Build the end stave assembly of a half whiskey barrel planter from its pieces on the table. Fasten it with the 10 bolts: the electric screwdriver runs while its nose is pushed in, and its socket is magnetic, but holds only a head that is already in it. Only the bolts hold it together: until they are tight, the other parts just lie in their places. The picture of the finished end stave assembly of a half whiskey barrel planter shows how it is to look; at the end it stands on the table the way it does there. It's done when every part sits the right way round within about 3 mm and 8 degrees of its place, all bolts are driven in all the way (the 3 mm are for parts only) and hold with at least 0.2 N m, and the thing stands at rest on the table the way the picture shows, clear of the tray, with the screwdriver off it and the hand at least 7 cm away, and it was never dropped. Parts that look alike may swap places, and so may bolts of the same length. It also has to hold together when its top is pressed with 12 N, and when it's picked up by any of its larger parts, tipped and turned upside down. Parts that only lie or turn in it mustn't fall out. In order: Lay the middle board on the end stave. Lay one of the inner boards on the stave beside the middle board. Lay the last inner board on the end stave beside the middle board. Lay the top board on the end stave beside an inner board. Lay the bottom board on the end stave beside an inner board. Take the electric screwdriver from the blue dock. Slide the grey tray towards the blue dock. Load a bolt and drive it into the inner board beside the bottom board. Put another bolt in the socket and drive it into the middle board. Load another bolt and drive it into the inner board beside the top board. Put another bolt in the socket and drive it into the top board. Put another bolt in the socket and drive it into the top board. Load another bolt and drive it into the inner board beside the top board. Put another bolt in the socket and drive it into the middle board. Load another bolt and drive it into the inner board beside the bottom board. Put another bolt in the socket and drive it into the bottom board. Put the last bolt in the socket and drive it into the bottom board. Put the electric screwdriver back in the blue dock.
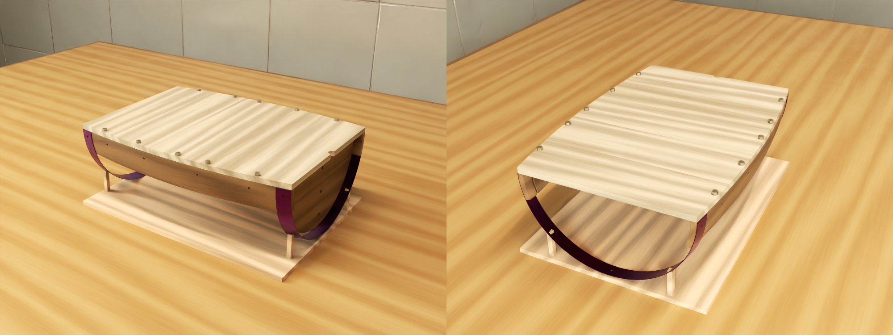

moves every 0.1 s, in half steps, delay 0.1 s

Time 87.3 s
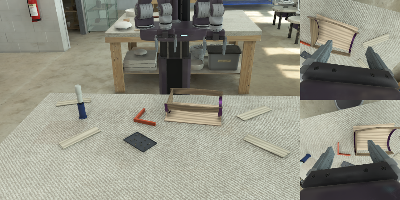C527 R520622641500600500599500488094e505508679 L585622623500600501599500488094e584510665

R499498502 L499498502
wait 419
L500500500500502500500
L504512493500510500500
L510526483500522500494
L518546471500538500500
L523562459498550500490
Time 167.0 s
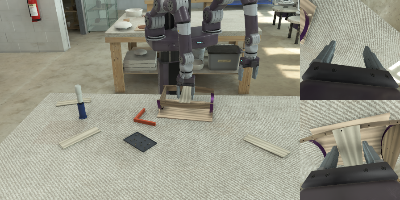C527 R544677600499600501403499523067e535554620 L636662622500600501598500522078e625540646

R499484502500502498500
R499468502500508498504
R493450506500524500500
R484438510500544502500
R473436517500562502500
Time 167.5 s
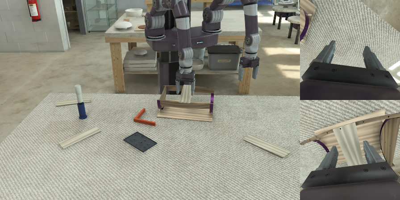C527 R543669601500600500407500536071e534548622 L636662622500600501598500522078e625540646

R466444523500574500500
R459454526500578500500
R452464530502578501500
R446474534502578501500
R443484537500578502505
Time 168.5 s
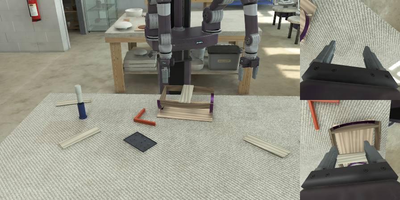C527 R517655617501600500526500597074e515530632 L636662622500600501598500522078e625540646

R443522535500578502500e459518500
R444526534500578500500e456522488
R447528538500576500503
R449532535500578500500e449532469
R450536531500578500500
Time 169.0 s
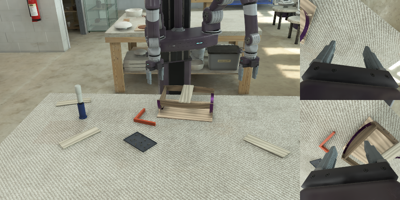C527 R502662626501600500585500553077e503534630 L636662622500600501598500522078e624540646

R452540530500578502500
R454542530500578502500
R456542529499578502500
R457544527499576502500
R459550526500578502500
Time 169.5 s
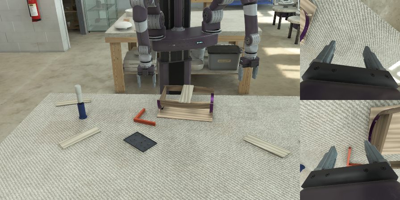C527 R489674634500600500598500480077e487546625 L636662622500600500598500522078e625540646

R463552524500578500500
R466554521498576500500
R472552519500572502500
R481540515500556502500
R490528511500536502500
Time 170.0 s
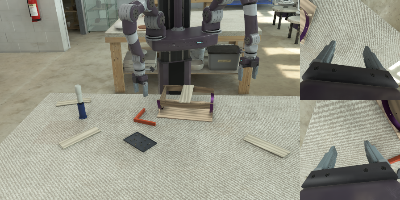C527 R479688639500600500561500421077e472562626 L635662622500600501598500522078e625540646

R495512505498516500500
R499502502498504500500
hold
hold
hold
B500497498
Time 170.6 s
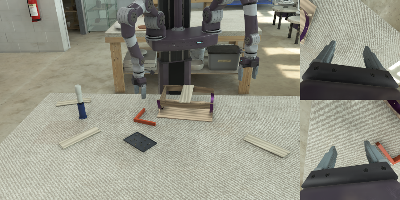C527 R478691640500600499551500414077e469566626 L636662622500600501598500522078e625540646

B501489493
B502478486
B503466479
B503457473
B503449468
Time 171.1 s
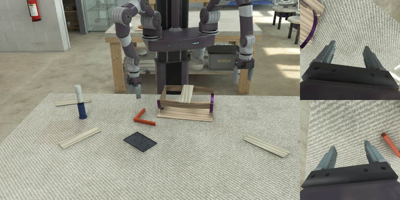C527 R468691641499600499548500412077e457566627 L624662616499600500598501518078e613540640

B503442464
B504438462
B504436460
B503436459
B503438461
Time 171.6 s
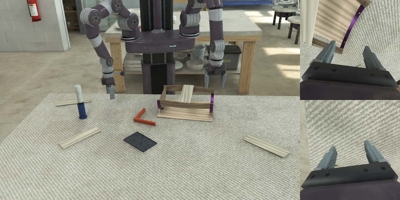C527 R427691645500600499535500406077e415566633 L579662599500600501600500504078e572540624

B503442464
B503447467
B503455471
B503464477
B502474484
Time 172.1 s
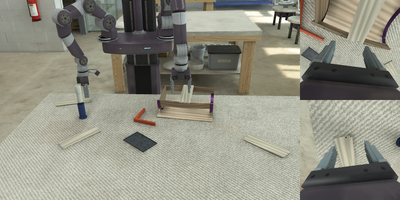C527 R389691654500600499522499403077e377566644 L533662588501600501600500491078e531540614

B501485491
hold
hold
hold
hold
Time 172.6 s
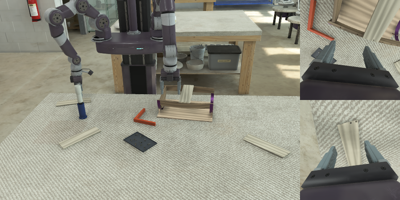C527 R381691657500600499519500402077e368566647 L523662587500600500599500487078e521540613

hold
hold
hold
hold
hold
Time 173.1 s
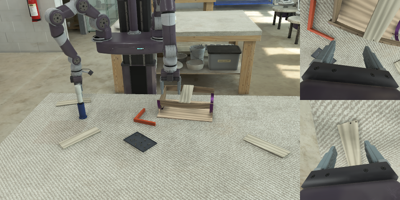C527 R381691657500600499519500402077e368566647 L522662587500600501599500488078e520540613

hold
hold
hold
R504500501
R506504501
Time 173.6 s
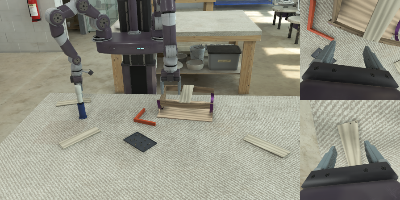C527 R381691657500600499519500402077e368566647 L523662587500600501599500488078e521540613

R506510501
R504514501
R502514501
R502508501
hold
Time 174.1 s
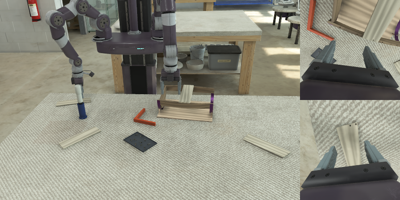C527 R382694657500600500519500402077e368570646 L523662587500600501599500488078e521540613

R500500502
hold
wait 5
R498500500
R491504498
R481508498
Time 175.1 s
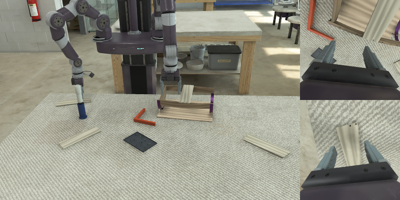C527 R382695657500600500519500402077e368571646 L523662587500600501599500488078e521540613

R470514495
R461520493
R462522495
R470522497
R481520496
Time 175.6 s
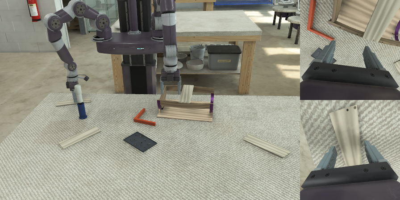C527 R373701655500600500519500402077e363574649 L523662587500600501599500488078e521540613

R491518498
R498512500
R499504502
R500500502
hold
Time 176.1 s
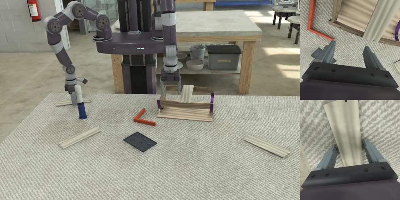C527 R371704655500600500520500402077e362578649 L523662587500600501599500488078e521540613

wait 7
R500498502500500500460
R500498502500500500460
R500498502500500500460
R502498501500500500490
R502494501500500500490 L499498502498498500500
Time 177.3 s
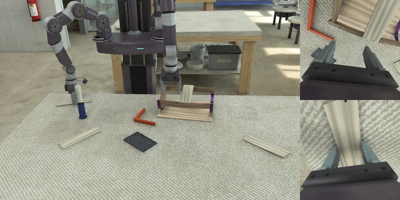C527 R371704655500600500519500402060e362578649 L523662587500600501599500488078e521540613

R500482502500500500490 L495494503494496499500
R502462500497492505500 L489490507487490499500
R506436492494480510500 L482486511478484501500
R512418489491466514500 L476484512474482502500
R519410483489454521500 L476480512472480505500
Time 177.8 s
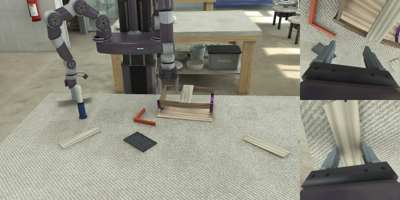C527 R371694653495600496530498405060e364570649 L519660588501599488600499497078e519537615

R525408477487444524500 L474478512471478507500
R530408470485438522500 L472478513471480509500
R535412465482436521500 L474480512472480511500
R540418463479434515500 L474478512472482513500
R544422462476432512500 L472478513475486516500
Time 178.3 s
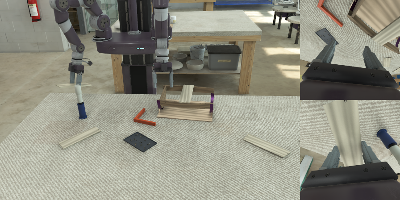C527 R379669645482595475576498436060e377548649 L512655591499592461598508516078e514533622

R548424460474430512500 L469480516480492519500
R551426457473430515500 L467480516485498524500e506500517
R557428455469432516500 L467480516489504530500
R563432454466434514500e531468534 L465480519492508535500
R565434453464434515500e537474534 L463480519495508538500
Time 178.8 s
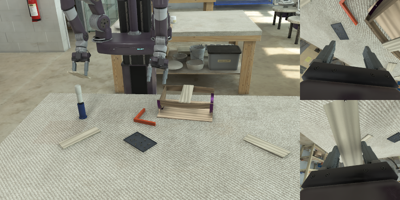C527 R393648634495583445600503495060e387533658 L503649595481583447593532518078e513532626

R567440453463436517500 L463480519497508540500
R567444453461436518500 L463478519498508544500
R567448453461438516500 L463480517499510546500
R567452455460438514500 L463480517501510547500
R568456457458438514500 L463480517504512549500
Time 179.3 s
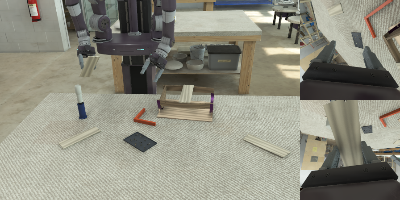C527 R411633621522562424584527547060e394529662 L492643600447567448574567511078e523535624

R568460459454440515500 L461480518506514550500
R569464461454442513500 L462480520506518552500
R567470463454442513500 L464480521506522552500
R564476466451442512500 L464480521508528550500
R562482468449444510500 L463480524506536548500
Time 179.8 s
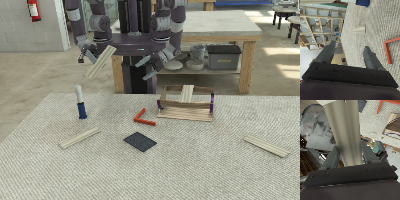C527 R430624609558535427545561565060e396534655 L481637605415536463536593508078e534547617

R561488471449446510500 L463480524502542543500
R559496473449446508500 L465484525501548537500
R556504476448448506500 L467488525497548530500
R551514479446450505500 L468492520495540520500
R548524484445450503500 L469496516495528512500
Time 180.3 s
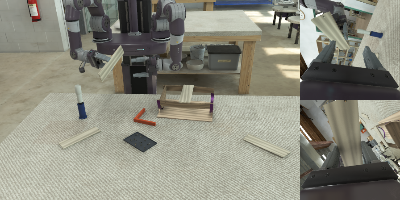C527 R446623601588512454509591541060e399547640 L471633611400504502504600502078e531561607

R542534488447452501500 L470498511497514505500
R533536492455462501500 L475498506
R522530497467474500500 L484498504
R511518502480484501500 L493498504
R505506503
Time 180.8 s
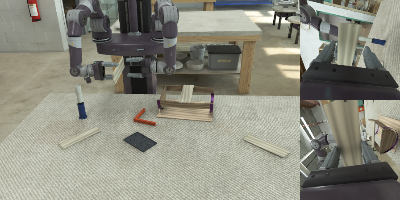C527 R455632598599500487501600502060e403566627 L464632612401501512501600500078e523563605

hold
hold
hold
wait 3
L497498505
L493498506
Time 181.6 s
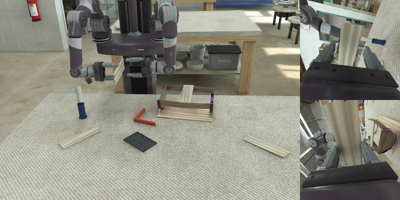C527 R455632598599500488500600501060e403567627 L464632612401501512501600500078e523563605

L485498508
L478498510
L476498510
L477498508
L483498506
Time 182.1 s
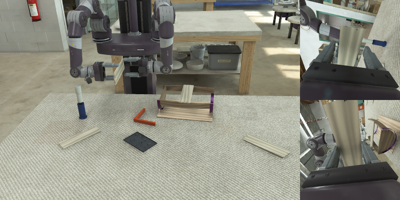C527 R455632598599500488500600501060e403567627 L459632614401501512501600500078e518563605

L491498504
hold
hold
L500498502
hold
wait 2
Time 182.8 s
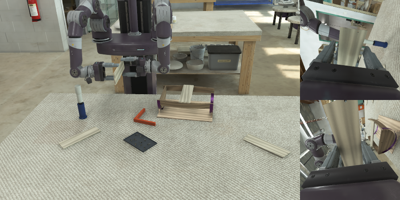C527 R455632598599500488500600501060e403567627 L457632615401501512501600500078e515563605

L500498502500500500460
L500498502500500500460
L500498502500500500490
L500498502500500500490
L500500502500500500490
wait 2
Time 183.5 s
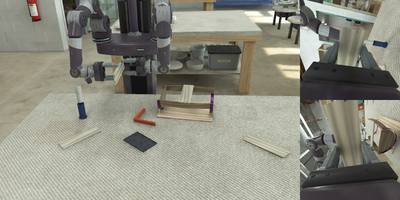C527 R455632598599500488500600501060e403567627 L457632615401501512501600500061e515563605

R500498502 L500498502
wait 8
R500498502500500500517
hold
hold
hold
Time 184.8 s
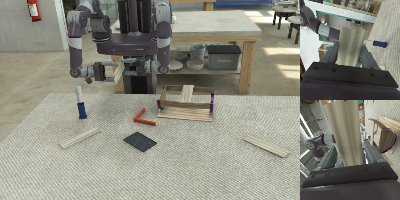C527 R455632598599500488500600501077e403567627 L457632615401501512501600501061e515563605

R497500503 L503498503
R486498503 L513498501
R472498505 L524500498504498499500
R454498507504506499500 L537502493513486493500
R442500506512514499500 L549504488522472488500
